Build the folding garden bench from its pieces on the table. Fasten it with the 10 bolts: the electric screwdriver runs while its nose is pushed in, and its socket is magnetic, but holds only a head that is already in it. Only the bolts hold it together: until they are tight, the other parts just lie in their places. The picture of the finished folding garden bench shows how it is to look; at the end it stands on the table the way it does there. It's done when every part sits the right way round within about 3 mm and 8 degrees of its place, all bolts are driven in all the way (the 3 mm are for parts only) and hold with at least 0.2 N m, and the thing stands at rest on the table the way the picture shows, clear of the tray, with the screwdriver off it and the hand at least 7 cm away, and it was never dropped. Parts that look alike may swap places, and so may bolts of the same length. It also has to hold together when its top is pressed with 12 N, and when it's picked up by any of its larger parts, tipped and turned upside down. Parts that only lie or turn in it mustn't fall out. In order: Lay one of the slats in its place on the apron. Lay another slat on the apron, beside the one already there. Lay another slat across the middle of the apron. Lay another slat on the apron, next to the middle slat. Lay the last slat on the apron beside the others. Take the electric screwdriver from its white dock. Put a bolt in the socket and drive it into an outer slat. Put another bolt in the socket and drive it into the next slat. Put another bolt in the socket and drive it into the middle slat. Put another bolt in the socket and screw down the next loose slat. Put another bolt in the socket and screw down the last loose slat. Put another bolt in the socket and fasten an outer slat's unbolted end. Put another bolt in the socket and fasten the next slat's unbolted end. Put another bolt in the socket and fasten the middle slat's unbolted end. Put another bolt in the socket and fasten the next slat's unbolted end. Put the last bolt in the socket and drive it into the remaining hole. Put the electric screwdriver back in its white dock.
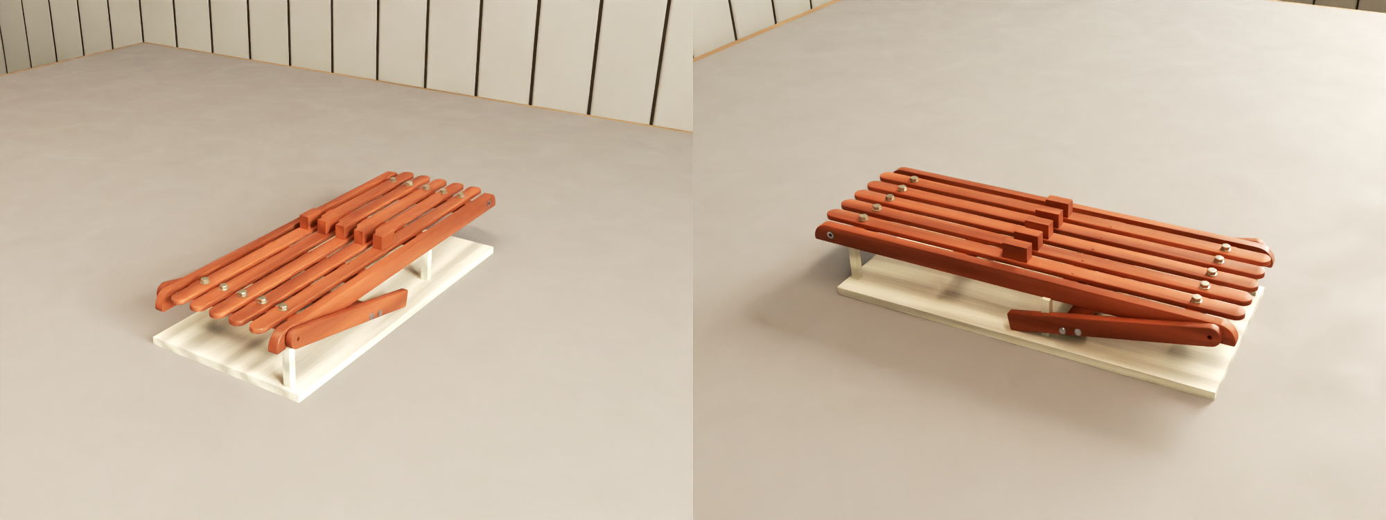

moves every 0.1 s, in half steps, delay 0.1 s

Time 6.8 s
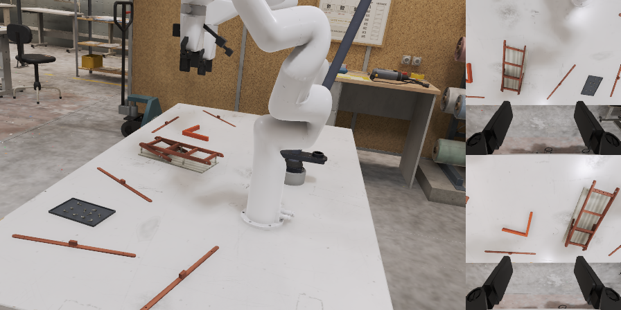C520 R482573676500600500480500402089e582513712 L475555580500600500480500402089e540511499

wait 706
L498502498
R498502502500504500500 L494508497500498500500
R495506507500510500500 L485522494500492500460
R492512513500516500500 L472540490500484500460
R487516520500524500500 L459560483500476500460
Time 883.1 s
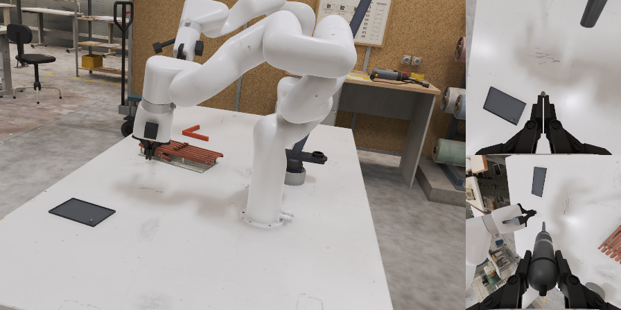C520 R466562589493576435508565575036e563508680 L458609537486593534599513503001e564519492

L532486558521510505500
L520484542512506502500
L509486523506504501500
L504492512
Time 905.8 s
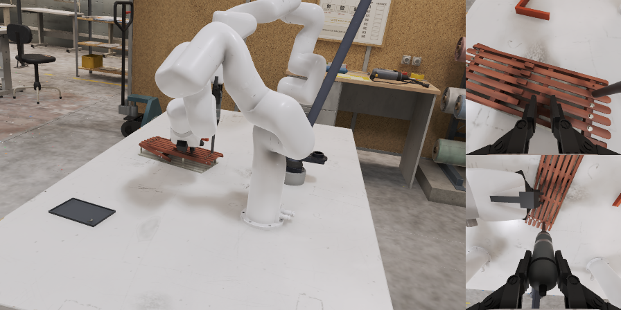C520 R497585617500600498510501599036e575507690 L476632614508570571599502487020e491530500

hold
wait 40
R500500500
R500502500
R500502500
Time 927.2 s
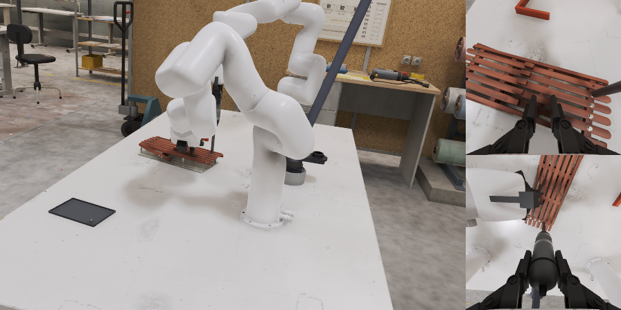C520 R497585617500600499510501599036e575507690 L476632614508570571599501487020e492530500

R500496500 L504472483498504498500
R500492500 L496454470500508500500
R500488498 L495452448500514500490
R497476496 L488456425500518500500
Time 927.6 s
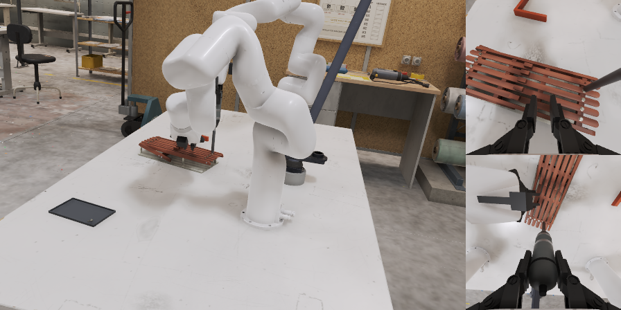C520 R497584617500600499510501599036e575507690 L476624608512571570598501482020e506522495

R491462495 L487466407500522498500
R480444489 L480478396500524498500
R467436478498500500500 L473484391500526498500
R455436468494500501500 L467492391500526498500
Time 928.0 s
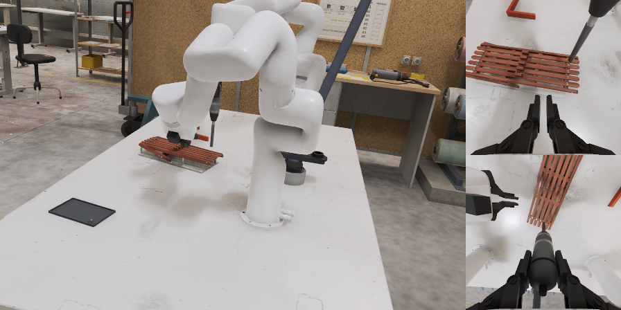C520 R494575615500600499510501599036e572507687 L473619590521571567595501469010e523520486

R449444463490500501500 L461496392500524498500
R448456461480500503500 L459500394496524499500
R450464462472500504500 L460502396490524501500e496492515
R453472466466502505500 L459502403483522506500
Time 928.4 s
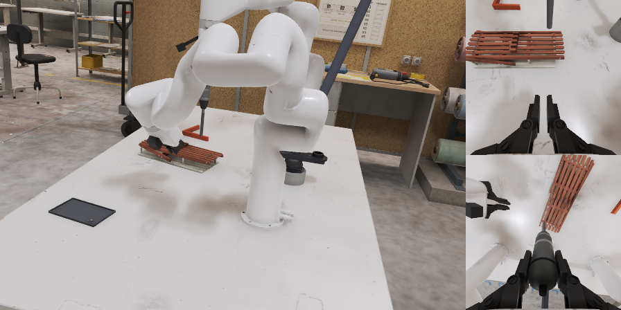C520 R483564607499599486510514598036e567507682 L464618565533573560587500452010e525520485

R457476465462502505500 L457504403477522511500
R459482465460500505500 L455506405472522514500
R463484465462500505500 L457508409472520514500
R463488463462500505500 L456508411470520518500
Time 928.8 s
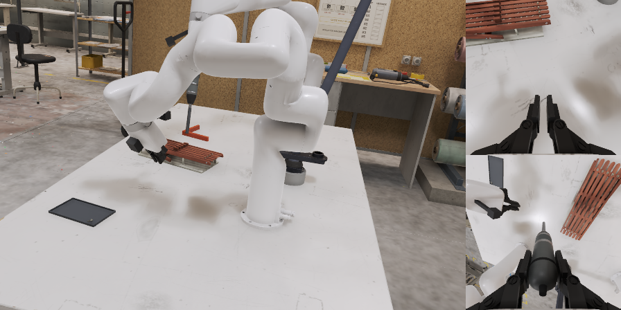C520 R474560599496592460509540591036e566507682 L456620546533585541580499439010e525517491

R463494463460500505500 L453512409470520520500
R469504466466502503500 L453514418472520520500e492488533
R477508467472502502500 L448516412473520522500
R487510476480502503500 L447516418473520524500
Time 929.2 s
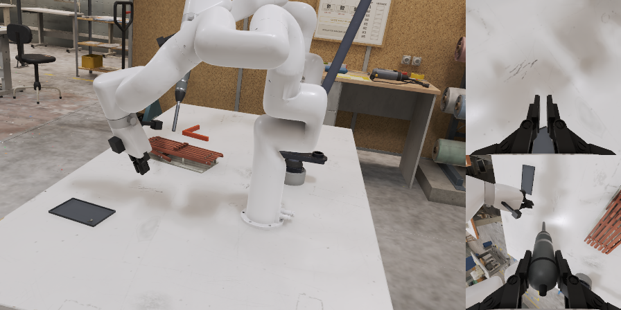C520 R468560592494581441509559580036e563508681 L447622529526594522572497430010e523514496

R494512483488500504500 L446518416473520524500
R497508490 L445518421473520526500
R499502494498500500500 L443522423475520526500
L442528429477520527500
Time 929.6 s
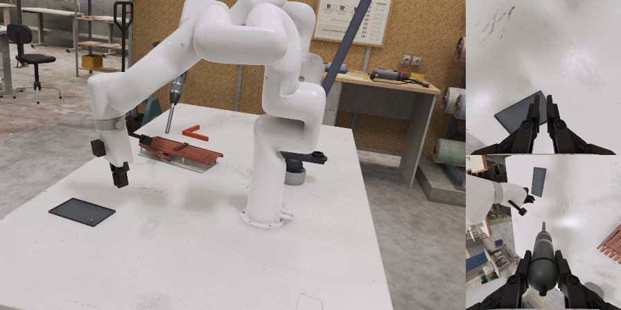C520 R466562589493576436508565576036e563508680 L436626512511599501562494422010e521514497

L441534433477520527500
L446540447481518527500e472514490
L452546460483516524500
L466544474488512518500
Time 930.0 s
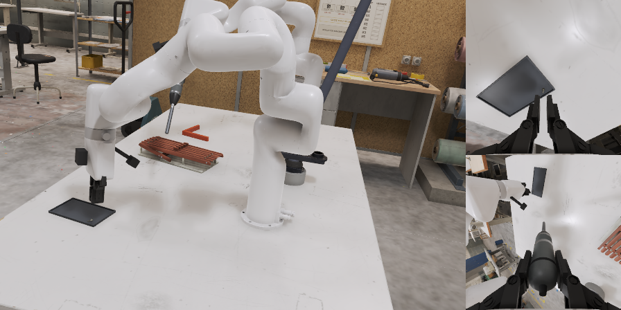C520 R466562588493576436508565576036e563508680 L424633499492599487552493415010e516518494

L480536489494508513500
L489526495
R500498500498500500500 L498518500
L500506502498500502500
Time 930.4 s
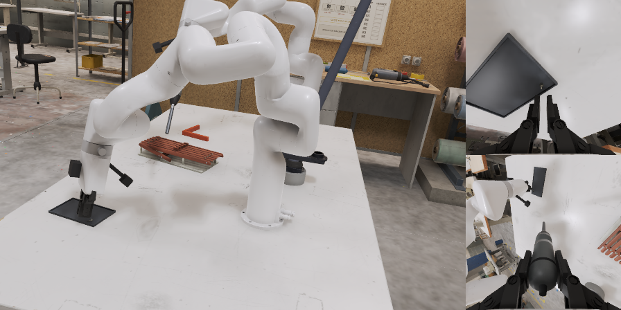C520 R466562588493576436508565576036e563508680 L420640496485597483548493413010e512521491

hold
hold
hold
hold
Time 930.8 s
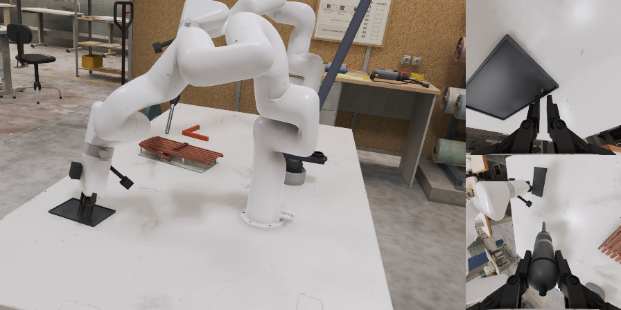C520 R466562588493576435508565575036e563508680 L420641496484597482549492413010e512520491

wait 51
L498500502
L499502504
hold
L502502502
L500502502
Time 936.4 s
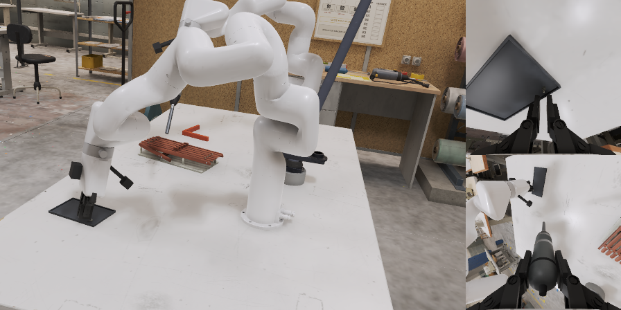C520 R466562588493576435508565575036e563508680 L420641497484597482549492413010e512521491

L500504502
L500506500
L500508498
L500508500
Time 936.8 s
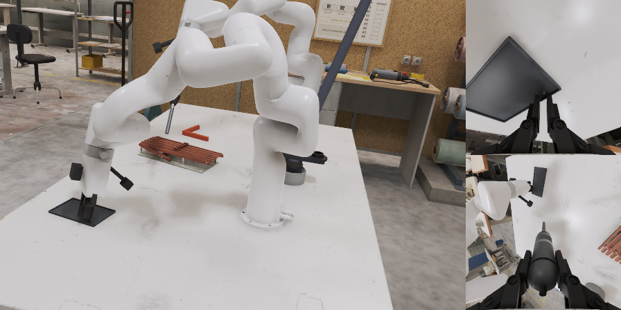C520 R466562588493576435508565575036e563508680 L420642497484597482549492413010e511521491

L500506500
L500506502
hold
L500502500
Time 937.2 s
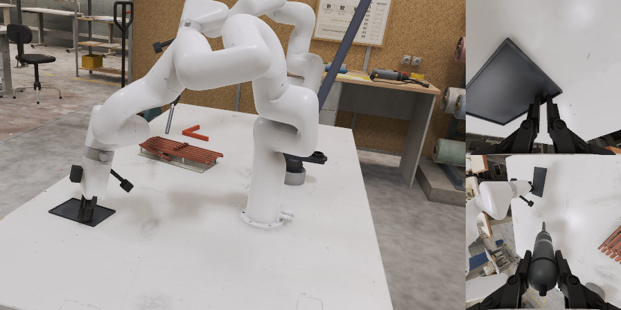C520 R466562588493576435508565575036e563508680 L420643497484597482548492413010e510522490

L500502498
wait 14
L500502500500500500495
L500502500500500500495
L500502500500500500495
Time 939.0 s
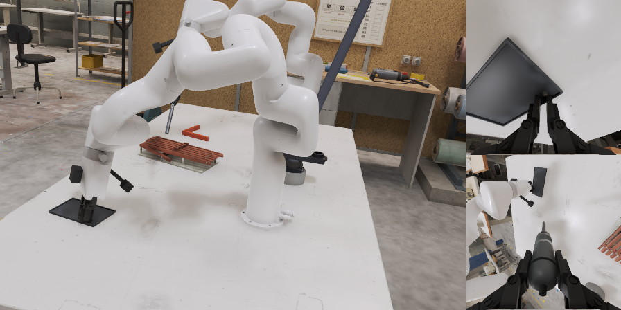C520 R466562588493576435508565575036e563508680 L420643497484597482549492413003e510522490

L498502502500502500494
hold
hold
hold
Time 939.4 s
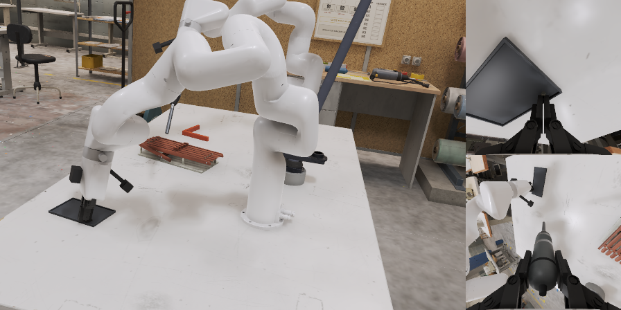C520 R466562588493576435508565575036e563508680 L420644497484597482548492413001e510522490

hold
L500500502
hold
L500498502
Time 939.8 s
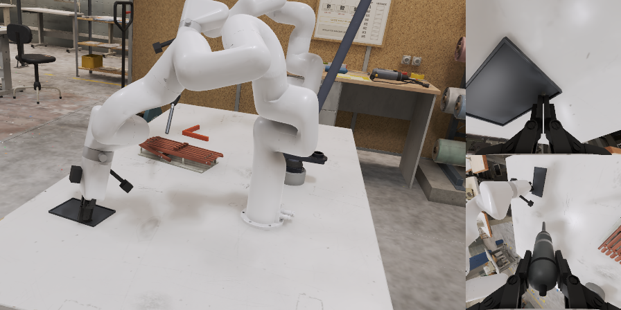C520 R466562588493576435508565575036e563508680 L420643497484597482548492413001e510522490

L500494502
L502496502
L498486500
L500500500
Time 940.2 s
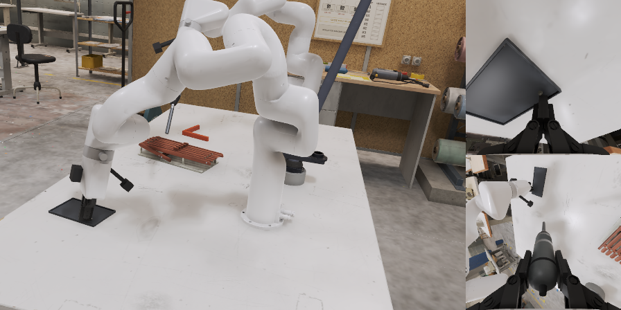C520 R466562588493576435508565575036e563508680 L420642497484597482548492413000e511521491

hold
hold
hold
hold
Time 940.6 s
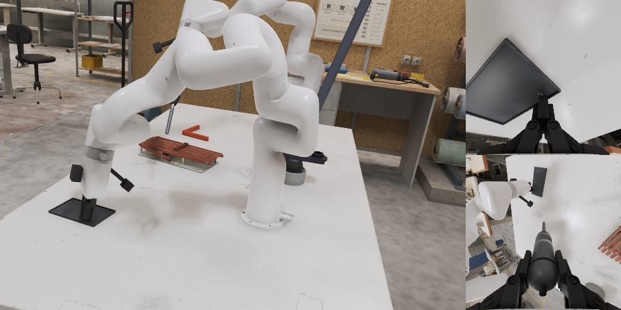C520 R466562588493576435508565575036e563508680 L420643497484597482548492413000e511521490

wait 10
L500500500500500500514
L500500500500500500509
hold
hold
